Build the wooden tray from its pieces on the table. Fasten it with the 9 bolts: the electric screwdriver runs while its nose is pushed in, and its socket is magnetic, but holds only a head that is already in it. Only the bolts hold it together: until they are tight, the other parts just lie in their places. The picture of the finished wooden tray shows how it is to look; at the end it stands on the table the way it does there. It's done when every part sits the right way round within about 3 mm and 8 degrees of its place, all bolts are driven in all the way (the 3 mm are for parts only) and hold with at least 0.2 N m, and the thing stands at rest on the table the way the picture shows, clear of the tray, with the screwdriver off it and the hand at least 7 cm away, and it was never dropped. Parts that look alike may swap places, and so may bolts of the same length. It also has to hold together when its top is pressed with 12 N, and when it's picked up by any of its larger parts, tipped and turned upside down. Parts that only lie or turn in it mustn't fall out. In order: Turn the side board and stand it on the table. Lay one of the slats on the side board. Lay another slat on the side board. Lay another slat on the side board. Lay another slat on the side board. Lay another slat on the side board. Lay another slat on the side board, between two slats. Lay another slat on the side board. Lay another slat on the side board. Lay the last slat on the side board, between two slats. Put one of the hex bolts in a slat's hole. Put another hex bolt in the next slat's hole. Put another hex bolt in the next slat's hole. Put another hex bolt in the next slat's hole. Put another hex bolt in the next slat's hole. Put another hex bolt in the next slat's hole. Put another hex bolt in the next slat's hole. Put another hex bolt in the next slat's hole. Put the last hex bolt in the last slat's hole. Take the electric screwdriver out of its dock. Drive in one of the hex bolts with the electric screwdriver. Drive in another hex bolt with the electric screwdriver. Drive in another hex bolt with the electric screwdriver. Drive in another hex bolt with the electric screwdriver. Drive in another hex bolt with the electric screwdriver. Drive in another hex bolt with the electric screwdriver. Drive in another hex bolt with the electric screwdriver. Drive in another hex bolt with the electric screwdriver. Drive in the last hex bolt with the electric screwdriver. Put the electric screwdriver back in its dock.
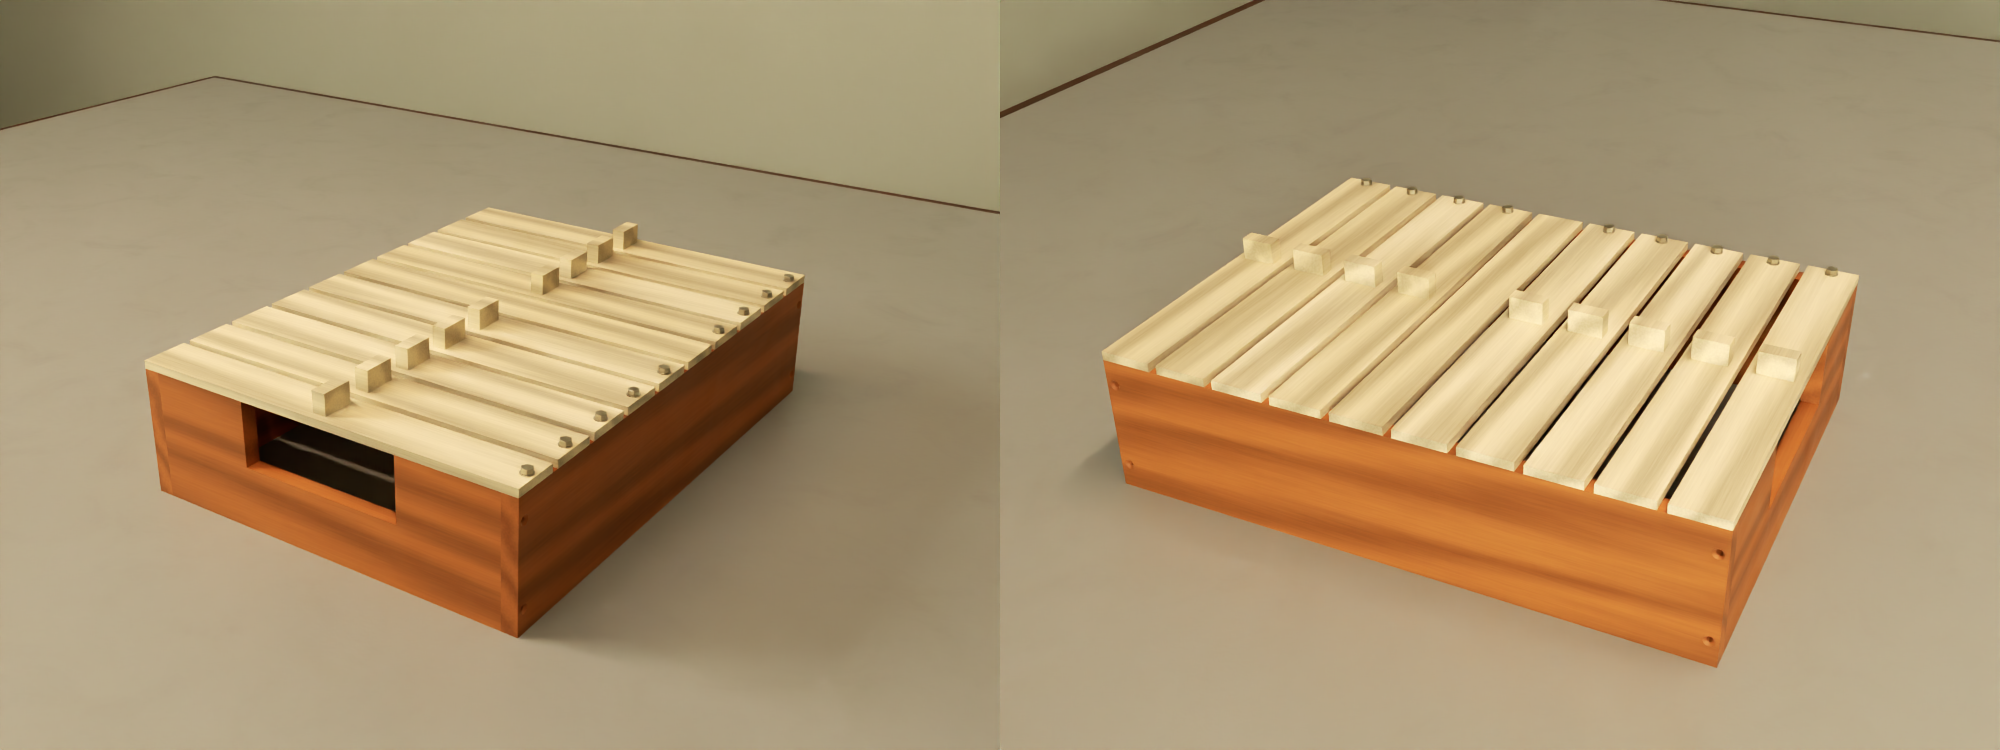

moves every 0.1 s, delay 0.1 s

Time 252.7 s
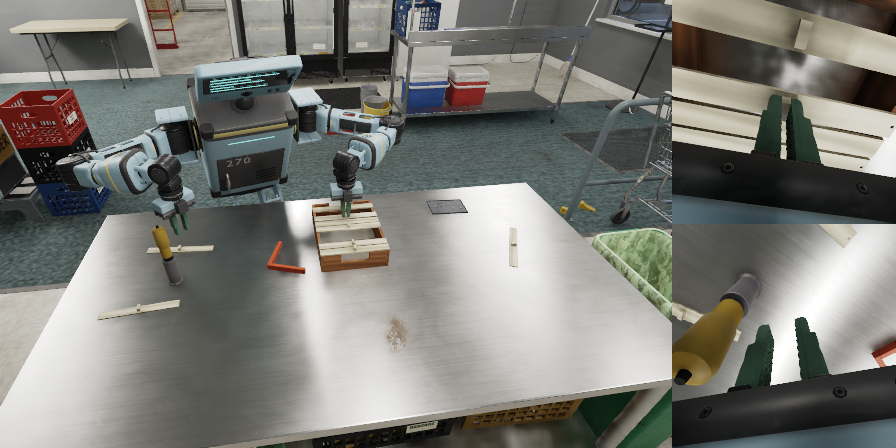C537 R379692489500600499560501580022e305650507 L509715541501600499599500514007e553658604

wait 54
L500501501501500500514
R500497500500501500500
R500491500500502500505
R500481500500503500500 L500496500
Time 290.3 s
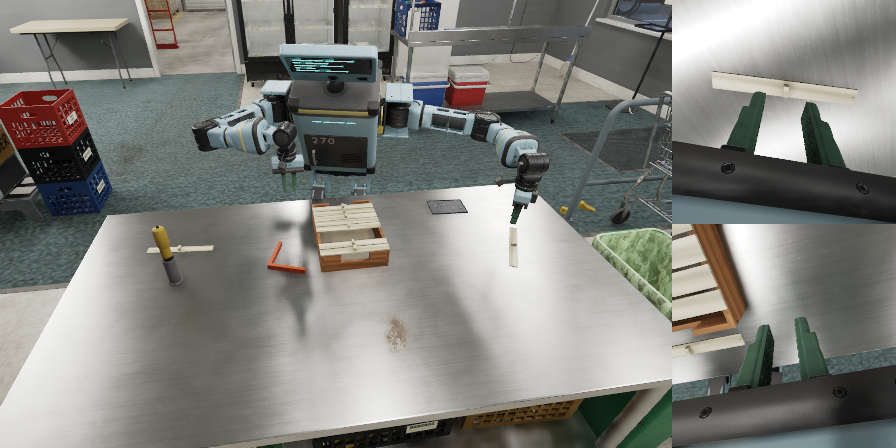C537 R452695555501600499401500486022e378651584 L658707520499600500538500592035e641653594

R450497505 L508521497500497499500
R450497504 L501510498
R450499505 L499506500
R450499505
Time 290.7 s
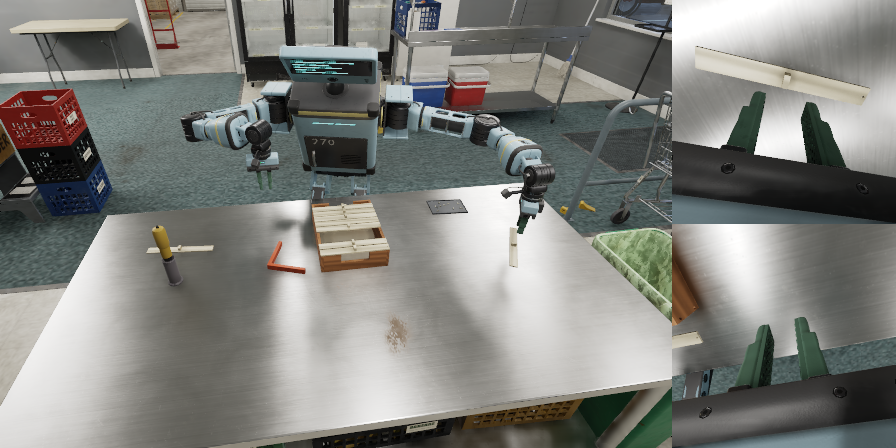C537 R429694558500600499401500486022e364651603 L662715518500600500533500594035e640654592

R450498505500500501500e482496541
R453498504
R459497504
R467498503
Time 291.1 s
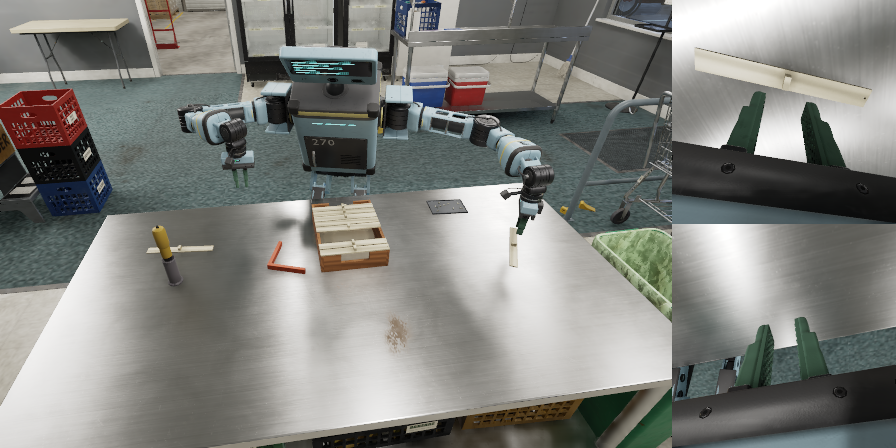C537 R408693560500600499401500486022e358650620 L662715518500600500534500594035e640654592

R477499502
R487499500
R495499500
hold
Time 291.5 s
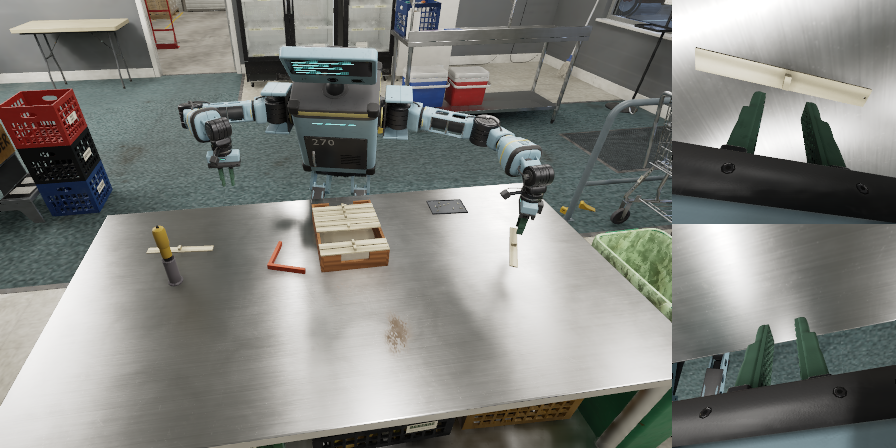C537 R399693561499600499401499486022e357650624 L662715518500600500534500594035e640654592

hold
hold
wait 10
L500502500500500500503
L500506501
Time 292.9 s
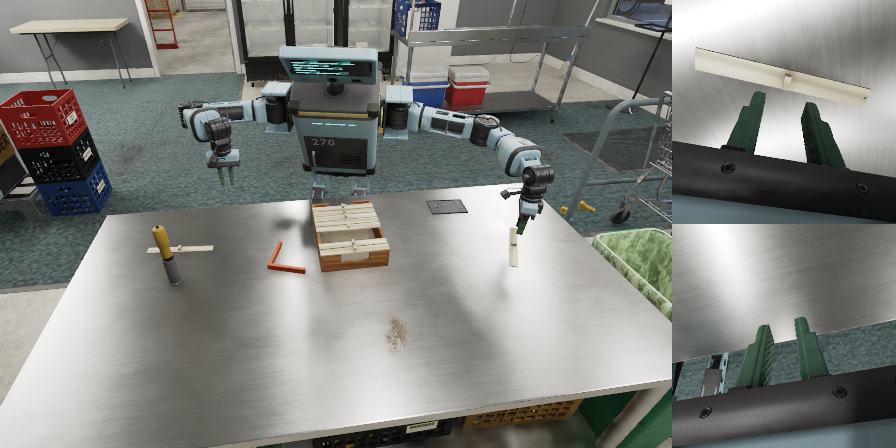C537 R399693561499600499401499486022e357650624 L662715518500600500534500594037e640654592

L501512501500500500487
L502520502
L501527501500500500484
L501530500
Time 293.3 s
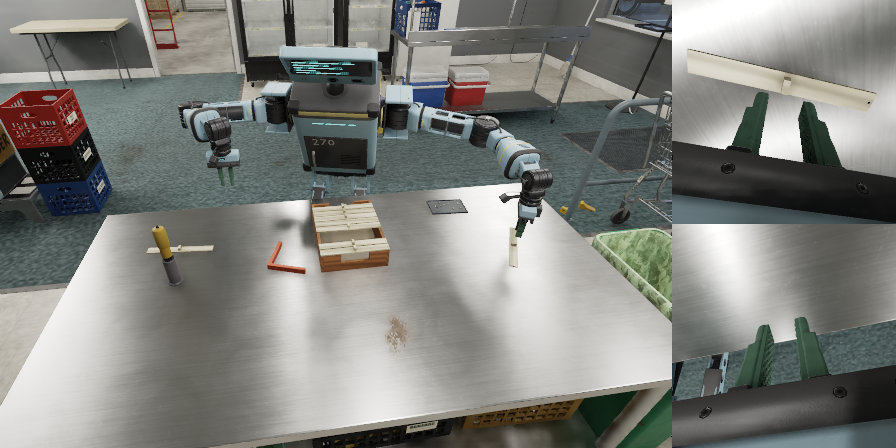C537 R399693561499600499401499486022e357650624 L662722519500600500534500594021e640656592

L500527499
L500518500
L500510501
L500505501
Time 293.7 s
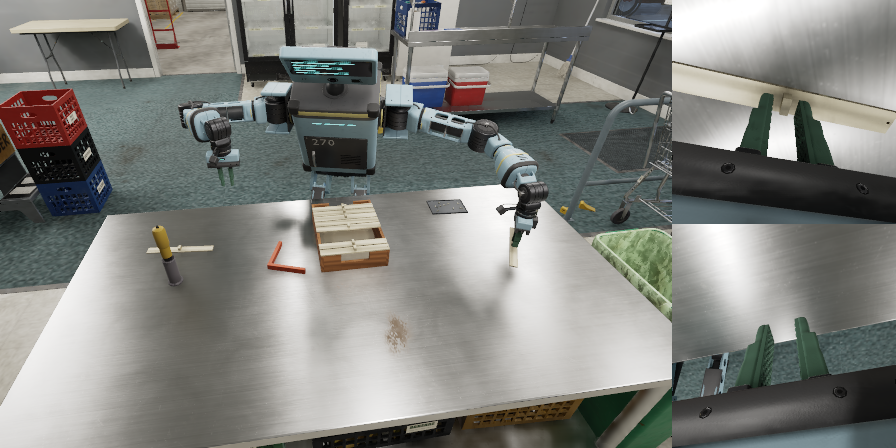C537 R399693561499600499401499486022e357650624 L662732519500600500534500594022e639659590

L500503500
hold
hold
L500500501500501500478
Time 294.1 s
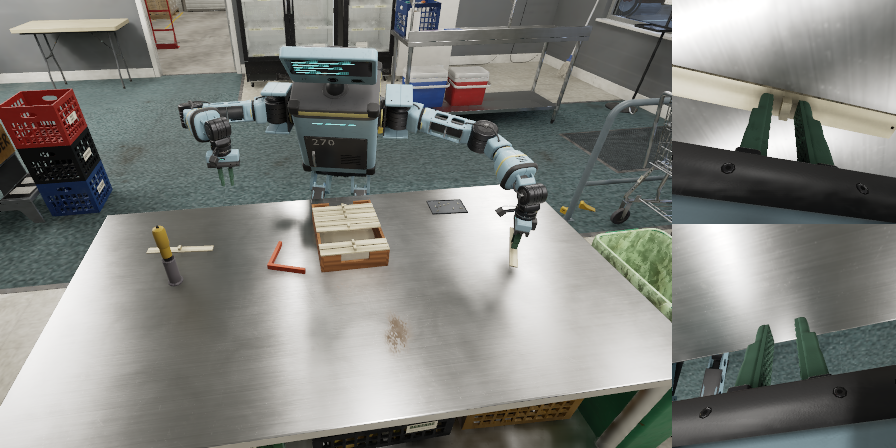C537 R399693561499600499401499486022e357650624 L662733519500600500534500594022e639659590

hold
L500500500
hold
hold
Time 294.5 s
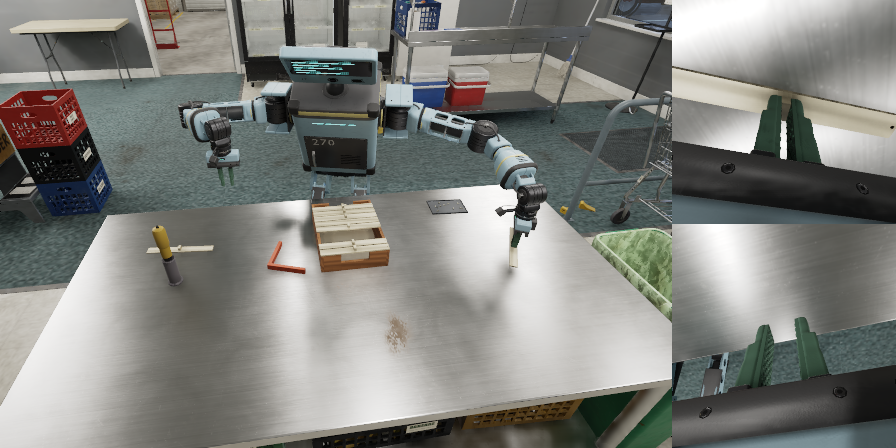C537 R399693561499600499401499486022e357650624 L662733519500600500534500594007e639659590

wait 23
L500496500
L501490500
L501479500
L500468500
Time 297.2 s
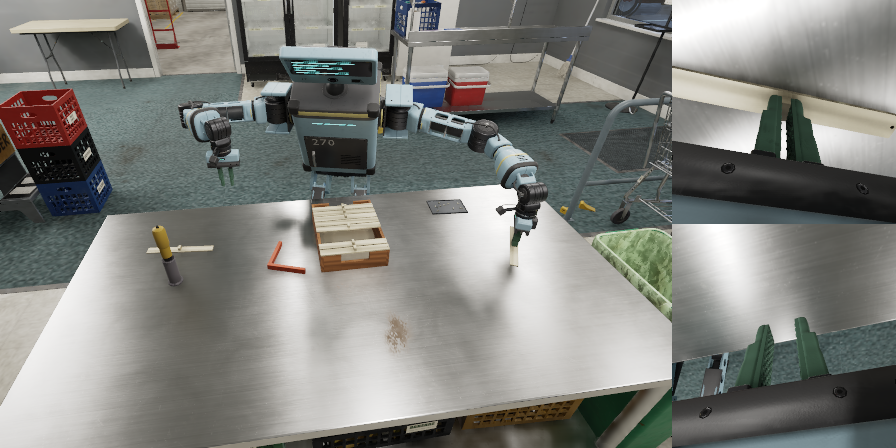C537 R399693561499600499401499486022e357650624 L663730519500600500534500594007e639658591

L499458500
L497454501
L489455503500502500500
L479458506500504500500
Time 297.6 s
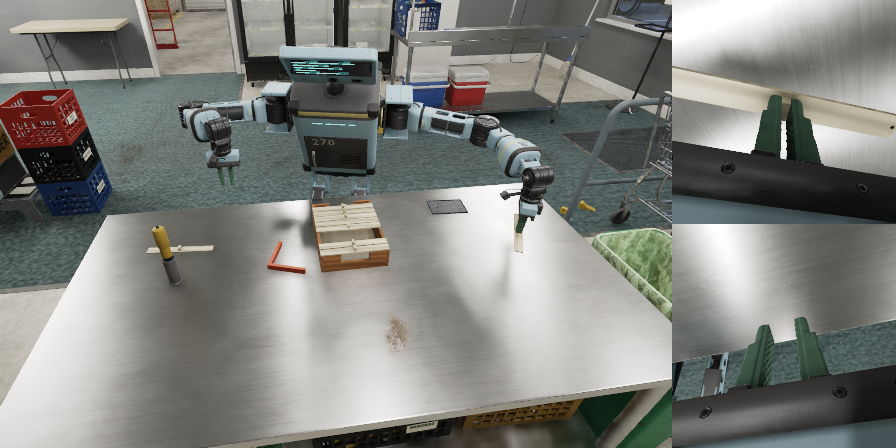C537 R399693561499600499401499486022e357650624 L661712519500600500535500594007e641653595

L468468510501506500500
L458480512501508501500
L454491513500509501500
L453497513500509501500
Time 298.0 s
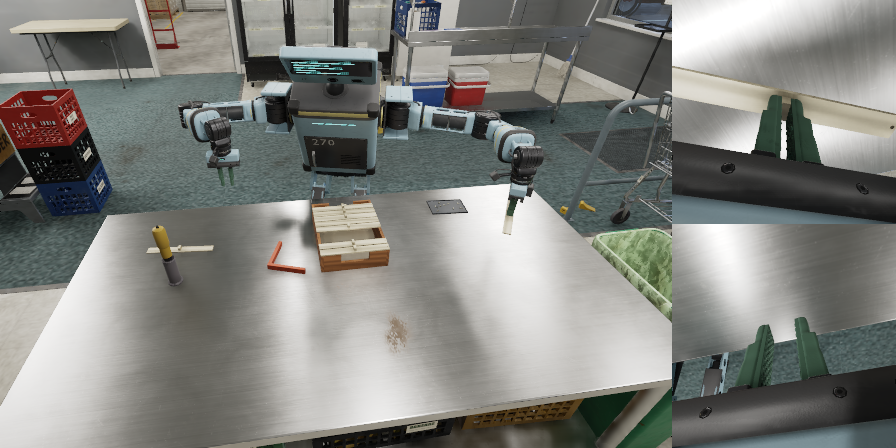C537 R399693561499600499401499486022e357650624 L646699524501600500544500590007e644651602

L453500514501509501500
L453500514501510501500
L452500513500510501500
L451501512500510501500
